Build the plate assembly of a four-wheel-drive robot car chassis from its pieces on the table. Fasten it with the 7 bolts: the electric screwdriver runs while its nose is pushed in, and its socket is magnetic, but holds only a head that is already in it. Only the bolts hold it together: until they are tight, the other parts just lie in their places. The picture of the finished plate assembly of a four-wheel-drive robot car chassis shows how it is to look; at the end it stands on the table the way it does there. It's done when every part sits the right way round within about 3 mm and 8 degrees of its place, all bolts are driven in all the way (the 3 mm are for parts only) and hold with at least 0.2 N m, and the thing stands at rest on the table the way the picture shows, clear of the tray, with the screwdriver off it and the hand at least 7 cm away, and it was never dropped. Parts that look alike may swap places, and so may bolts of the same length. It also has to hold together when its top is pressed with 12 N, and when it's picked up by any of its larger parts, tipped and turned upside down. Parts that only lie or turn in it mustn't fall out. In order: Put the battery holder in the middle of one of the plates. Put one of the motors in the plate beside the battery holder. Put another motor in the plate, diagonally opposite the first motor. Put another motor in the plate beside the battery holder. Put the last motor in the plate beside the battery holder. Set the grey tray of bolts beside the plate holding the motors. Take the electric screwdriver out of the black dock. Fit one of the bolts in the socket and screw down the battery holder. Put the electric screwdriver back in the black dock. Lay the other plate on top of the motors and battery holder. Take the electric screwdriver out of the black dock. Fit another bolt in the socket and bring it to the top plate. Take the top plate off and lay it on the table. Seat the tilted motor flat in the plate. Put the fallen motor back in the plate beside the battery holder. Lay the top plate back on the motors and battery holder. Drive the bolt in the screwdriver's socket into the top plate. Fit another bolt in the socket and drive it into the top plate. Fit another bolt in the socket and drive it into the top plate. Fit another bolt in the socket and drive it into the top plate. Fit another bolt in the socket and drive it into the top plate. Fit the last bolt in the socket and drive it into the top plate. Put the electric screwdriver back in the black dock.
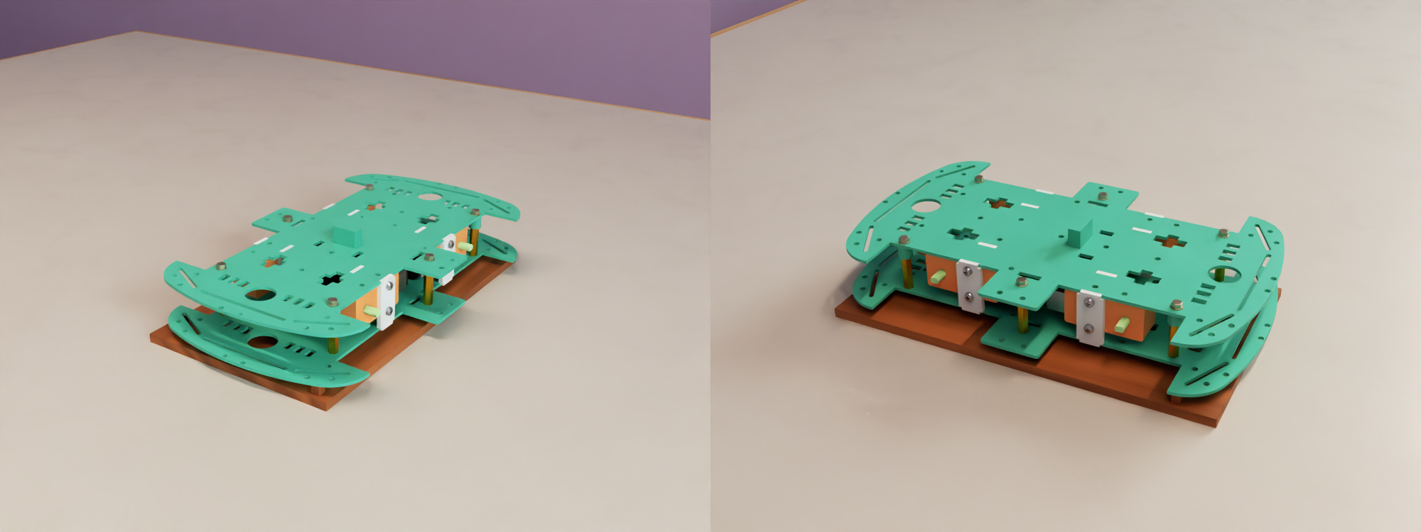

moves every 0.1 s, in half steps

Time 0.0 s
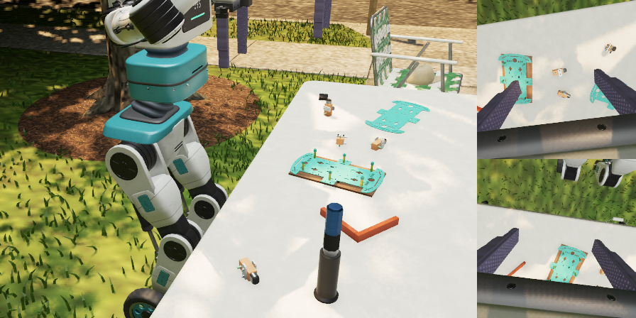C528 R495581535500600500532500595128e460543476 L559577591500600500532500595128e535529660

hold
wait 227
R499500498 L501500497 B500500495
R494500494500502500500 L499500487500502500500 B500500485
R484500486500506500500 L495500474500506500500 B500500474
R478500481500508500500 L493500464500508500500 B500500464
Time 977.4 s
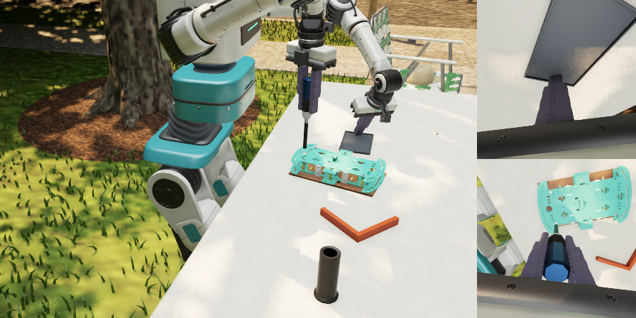C528 R544616535501600501566500425028e525525466 L597663600488584553402500479000e578565620

hold
hold
hold
hold
hold
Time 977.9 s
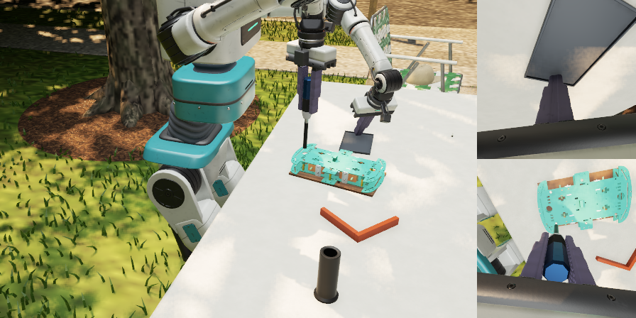C528 R544616535501600501566500425028e525525466 L597663600488584553402500479000e578565620

hold
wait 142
L500498500500500500514
L501492502500500500509
L499482503
L498470501499496498500
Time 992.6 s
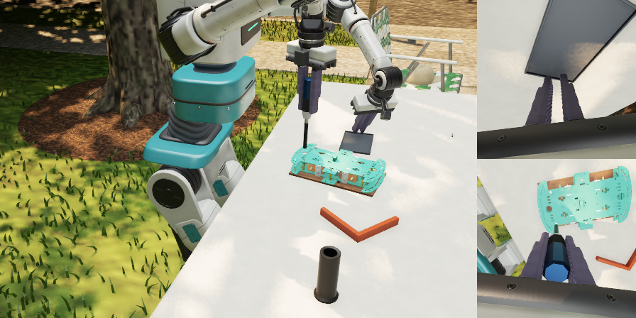C528 R544616535501600501566500425028e525525466 L597660600488584553402500479014e578563621

L498456504498490494500
L496444512495484489500
L494432523495476484500
L491424530493468481500
L488422536491464479500
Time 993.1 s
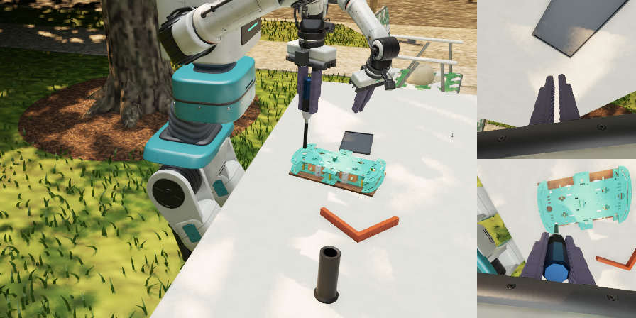C528 R544616535501600501566500425028e525525466 L596642605490589545410512457008e576551634

L487424542491462479500
L485430547490460480500
L481436552490458480500
L480442558490456480500e446472590
L482446561489454483500
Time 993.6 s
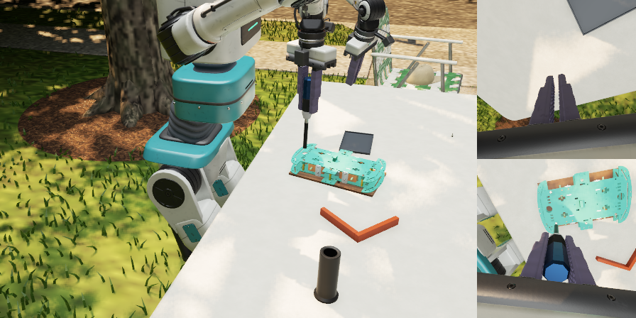C528 R544616535501600501566500425028e525525466 L591624620494595532438521424008e564540660

L482452564487452484500
L481458567487452484500
L482462568487450484500
L482468568486446485500
L481478567485444488500
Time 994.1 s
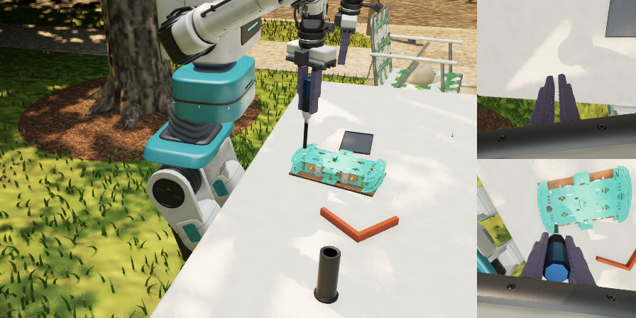C528 R544616535501600501566500425028e525525466 L586613638497599515485514402008e543547684

L482488564485444491500
L485492555486448493500
L489496543487452494500
L493498530490462495500
L494500520493474497500
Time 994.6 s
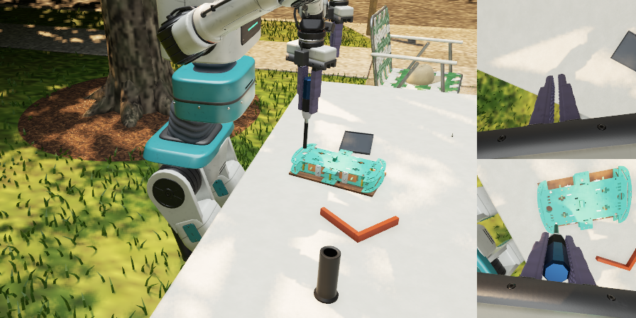C528 R544616535501600501566500425028e525525466 L583612651500600500529500404008e525560694

L497500509497486499500
hold
hold
hold
hold
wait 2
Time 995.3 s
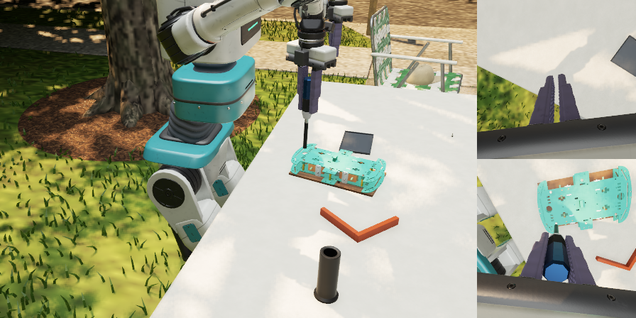C528 R544616535501600501566500425028e525525466 L582612651500600500533500406008e524562694

R499498498 L503500498 B493500493
R495498489500504500500 L512500485500504500500 B479500478
R486498478500508500500 L519498466500508500500 B464501463
R482496471501510497500 L521496455502510499500 B455502454
R485498476499510498500 L520498461499508498500 B455502454
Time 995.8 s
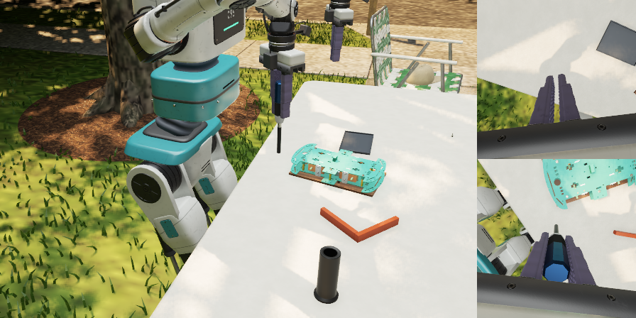C528 R522616527502600501551500414028e499525462 L580611635500600501516501401008e529556690

L510500482499504498500 B463501463
R507498507498498501500 L498502511500498500500 B478501478
R517498520501492502500 L488502536498492501500 B494501491
R521500525501490502500 L486504545498492501500 B502500495
R514502515 L491504527500494500500 B502500489
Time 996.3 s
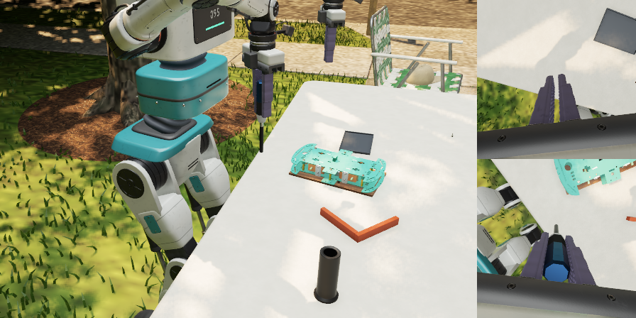C528 R514616530501600501549500413028e482525465 L575612636500600500513500401008e526559690

R500498500 L497498502500498500500 B500500481
R491498489500504500500 L504496483500504500500 B498500473
R490498488500506500500 L510500475502506499500 B498500467
R490498488500506500500 L512500474502506499500 B498500461
R490498488500506500500 L510500475500506500500 B498500455
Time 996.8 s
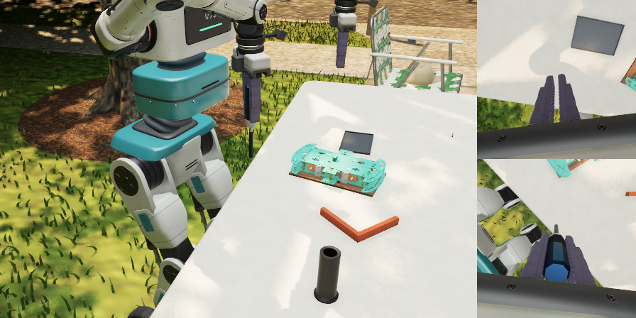C528 R507616521502600500536500407028e468525461 L582612618500600500499500400008e541557679

R490500488500506500500 L507500474500506500500 B497500449
R489500490500504500500 L505500475500506500500 B497500444
R489498490500504500500 L504500476 B497500439
R490498492500504500500 L502500477500504500500 B497500435
R491498494500504500500 L501500480e507482486 B497500431
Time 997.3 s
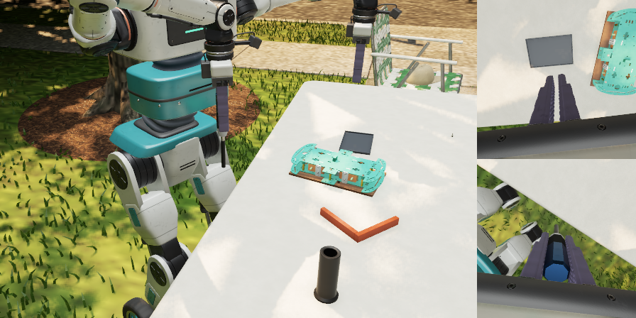C528 R489616509502600500510500401028e436525459 L587612581500600501472501404008e564553652

R491498494500504500500 L503498482497504499500 B497500427
R491498497500504500500 L501498483497504499500 B496500424
R492498498 L497500485500504500500 B496500422
R494498499498502501500 L498500489 B496501420
R496498498e499492503 L499500491 B497501419
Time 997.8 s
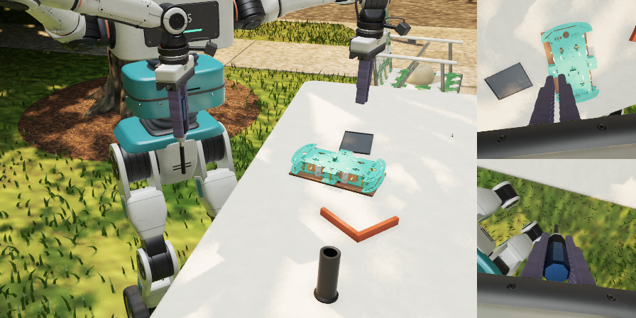C528 R461616500502600499474499403028e399525469 L579612533500600501440500420008e580549612

R497498499500502500500 L498500494499502498500 B497500418
R496498500 L498500497 B496500418
R496500500 L496500498 B496500418
B496500420
R503498501 L502500503 B496500422
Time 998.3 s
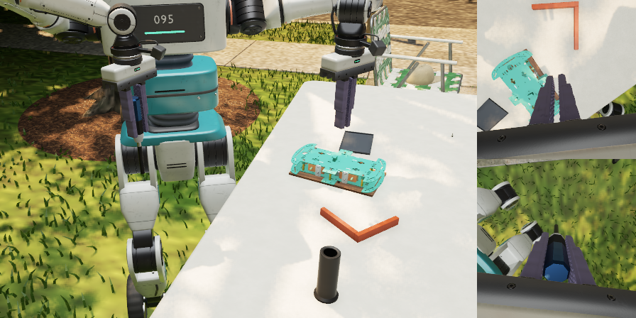C528 R435616502502600499445500417028e366525492 L557612495500600500418501443008e584548569

R504498500 L506500506 B497501424
R506498498500498500500 L507498507498498501500 B497501426
R506498498 L507500507 B497500430
R506498498500498500500 L508500509500496500500 B497500434
R508498497500496500500 L509500511 B497500438
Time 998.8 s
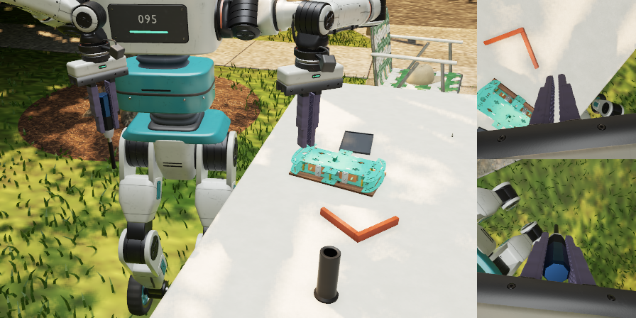C528 R416616508501600498425500434028e346525519 L532612472500600500406500466008e577550535

R511500498 L514500510500496500500 B497500442
R511500498500496500500 L516500511500496500500 B498500448
R511498495500494500500 L518500512500496500500 B498500454
R512498492500494500500 L520500513500496500500 B498500460
R515498493500496500500 L523500514500494500500 B498500465
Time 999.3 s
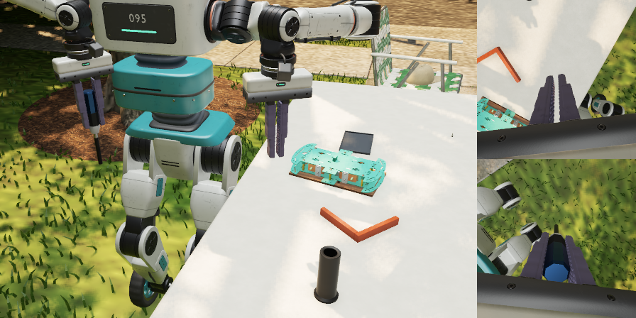C528 R406616515501600498417500445028e338525538 L516612462500600500402500480008e568554516

R515498493500496500500 L523500514500494500500 B499500472
R513498494500494500500 L523500514500494500500 B499500479
R513498491500494500500 L526500514500494500500 B499500486
R513498491500494500500 L527500516500494500500 B500500492
R515498493500494500500 L526500514500494500500 B496500498
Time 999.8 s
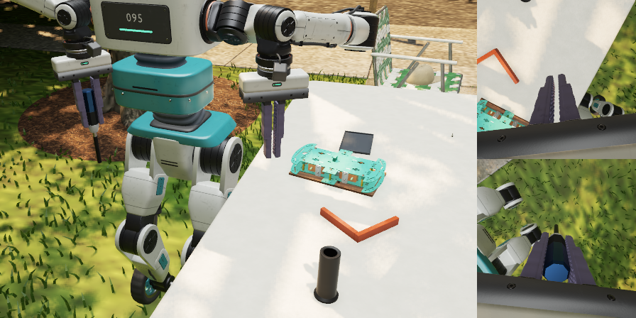C528 R406616516501600499416500445028e339526543 L516612462500600500402500480008e567559514

R512500492500494500500 L519500511 B485500500
R511498498 L515500512500498500500 B470500500
R507496503 B456500500
L503498505 B448500500
B445500499
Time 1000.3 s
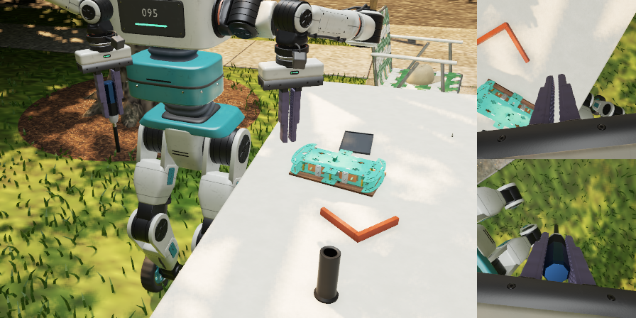C528 R415616531501600499418500443028e347526558 L526612480500600500402500478008e575562533

B448500499
B457500499
L502500499500498500500 B469500500
B484500500
hold
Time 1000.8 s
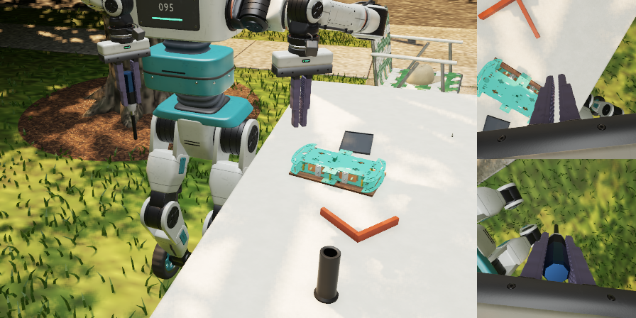C528 R423616551501600498417500444028e355526578 L534611500500600500403500478008e583562553

hold
B500500500
B497500500
B495500500
B495500500
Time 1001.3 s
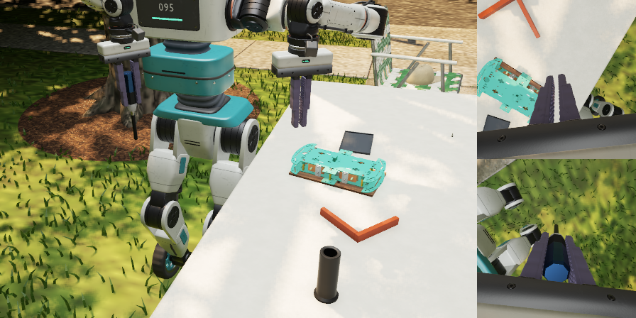C528 R423616552501600498417500444028e355526579 L534612500500600500403500478008e583562553

B494500500
B494500500
B493500500
B492500500
B492500500
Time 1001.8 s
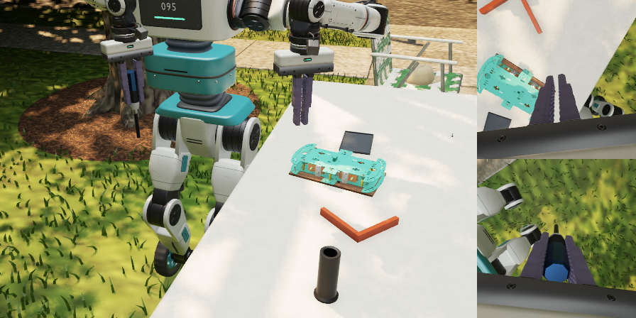C528 R424616555501600499417500444028e357526582 L535612504500600500403500478008e585562557

B491500500
B491500500
B490500500
B490500500
B490500500
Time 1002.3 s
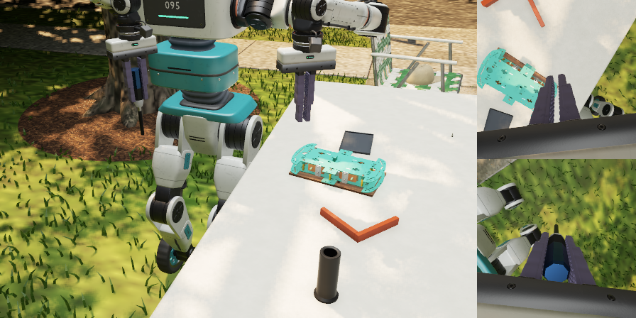C528 R426616560501600498417500444028e359526587 L538612509500600500403500478008e587562562

B490500500
B490500500
B489500500
B489500500
B490500500
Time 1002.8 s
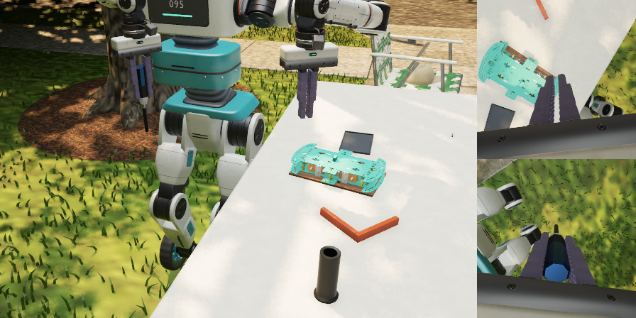C528 R428616565501600498417500444028e361526592 L540612514500600500403500478008e589562567

B490500500
B490500499
B491500499
B491500500
B492500500
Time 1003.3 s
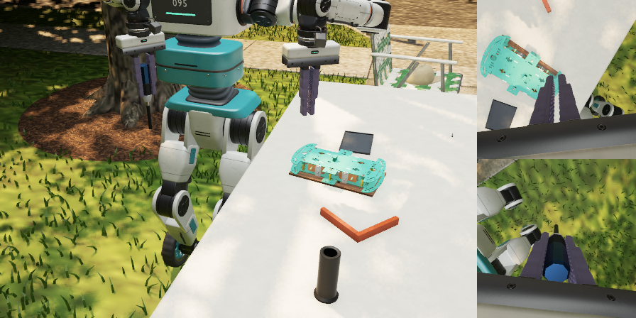C528 R430616570501600499417500444028e363526597 L542612519500600500402500478008e591562572

B492500500
B493500500
B493500500
B494500500
B495500500
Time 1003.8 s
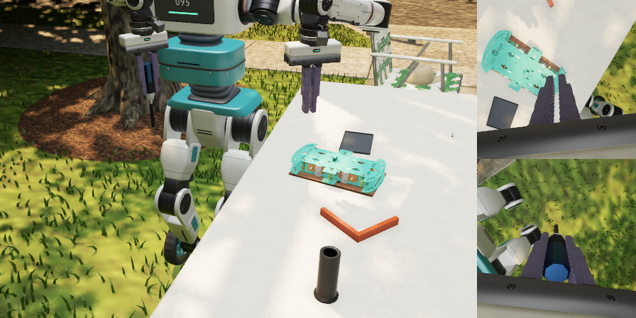C528 R432616574501600498417500444028e365526601 L543612522500600500402500478008e592562575

B496500500
B497500500
B498500500
hold
hold
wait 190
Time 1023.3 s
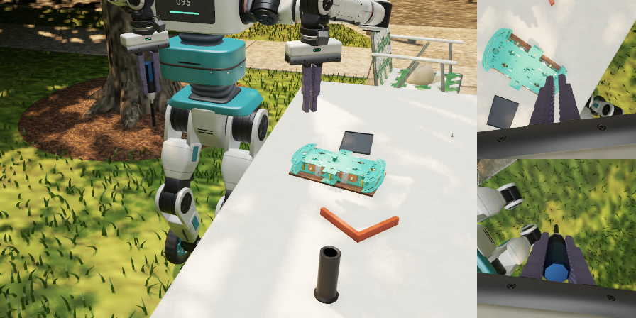C528 R432616575501600498417500444028e365526602 L543612523500600500402500478008e593562577

L501500502 B500500503
R505498497500498500500 L509500506500498500500 B500500515
R516498492500494500500 L527500516500494500500 B500500532
R529498486500488500500 L547500529500488500500 B500500547
R532498487500488500500 L550502537500488500500 B500500556
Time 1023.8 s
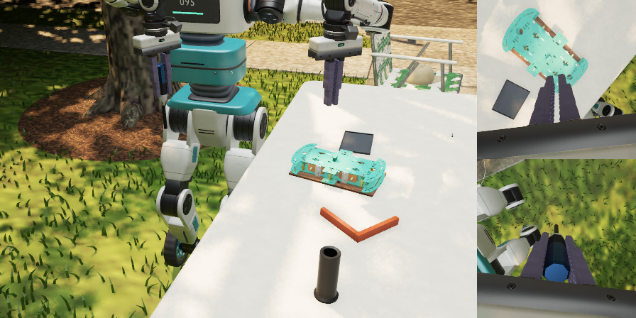C528 R444616569501600499428500430028e372526591 L563612537500600500408500461008e600567593

R525498491500490500500 L537500531500490500500 B500500558
R514498496 L516498518 B500500552
R498498501499502498500 L496500498502502499500 B500500539
R482500505500506500500 L478500476502506499500 B500500522
R467500504500510500500 L463500457500510500500
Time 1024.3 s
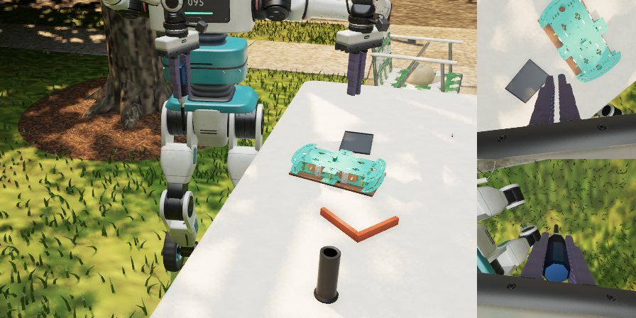C528 R456616566501600499440500420028e384527574 L578612552500600500415500448008e606569618

R466498506500512500500 L459500455500512500500
R475498506500510500500 L469500467500510500500
R486498504500506500500 L485500484500506500500
L496500493
hold
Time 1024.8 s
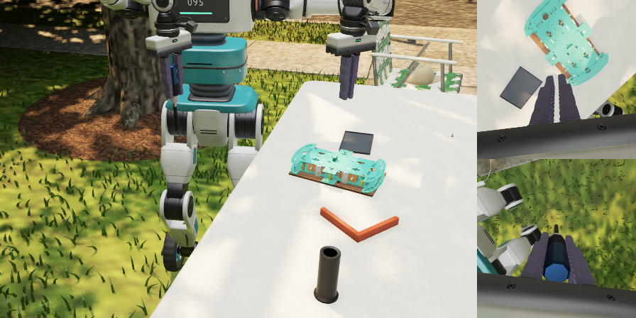C528 R451616567502600499434500425028e378526576 L572612546500600500411500454008e606562610

hold
hold
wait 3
R500502500 L500504500
R500512500e500514500 L500514500e500514500
R500528500e500530500 L500530500e500530500
